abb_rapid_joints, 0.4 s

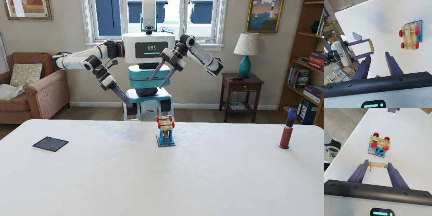R joints 71 67 -68 109 -73 63 -54, 475 -188 215, 20 61 -77, 98 -6 21, 65. L joints 72 21 -49 99 -96 85 56, 478 -50 311, 11 -65 -75, 27 75 -60, 49. Torso joints 351. Base. Camera 1511 -280 642, -89 22 -40, 24 97 0
T_ROB_R: MoveAbsJ [71.4,67.4,-67.7,109.0,-73.1,63.4,-54.5], vmax, fine, tool0;
T_ROB_R: g_MoveTo 65.1;
T_ROB_L: MoveAbsJ [71.8,20.7,-48.5,98.6,-95.7,85.5,55.7], vmax, fine, tool0;
T_ROB_L: g_MoveTo 49.5;
Set_torso [351.0];
Set_base [0.0,0.0,0.0];

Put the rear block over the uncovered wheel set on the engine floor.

T_ROB_R: MoveAbsJ [70.2,65.3,-62.2,106.3,-65.4,58.9,-65.0], vmax, fine, tool0;
T_ROB_R: g_MoveTo 55.1;
T_ROB_L: MoveAbsJ [68.6,17.4,-46.1,93.4,-92.4,79.8,49.8], vmax, fine, tool0;
Set_base [0.1,-0.1,0.0];
